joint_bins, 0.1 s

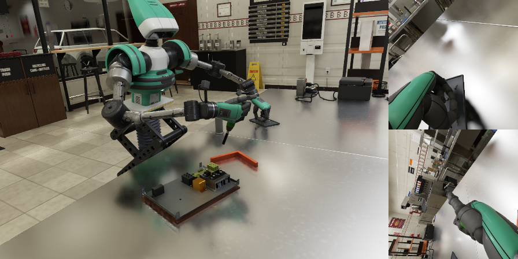R joints 44 46 -26 81 123 -43 40, 641 -190 236, 6 99 12, 94 -2 -34, 0, tips 66 95 80, 22 47 78, 5 45 77, -12 43 76, -29 45 75. L joints 57 60 -65 100 49 -49 33, 564 250 7, 0 0 -100, -97 22 0, 0, tips 18 -39 106, 19 -52 108, 7 -44 65, -10 -42 58, -22 -41 53. Torso joints 209. Base. Camera 1034 -1159 484, -51 80 -32, 85 52 -6

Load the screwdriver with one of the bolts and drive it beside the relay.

128 128 128 128 128 128 128 0 128 128 128 128 128 128 128 128 128 128 128 128 128 128 128 129 128 128 130 132 128 120 0 128 128 128 128 128 128 128 128 128 128 128 128 128 128 128 128 128 128 128
